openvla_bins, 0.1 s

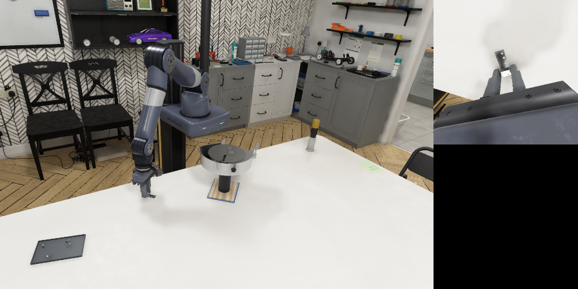R -298 203 1226, -5 88 48, -30 44 -85, 23. Base. Camera 776, 5 -88 -46

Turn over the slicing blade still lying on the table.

128 128 128 128 128 128 75 128 128 128
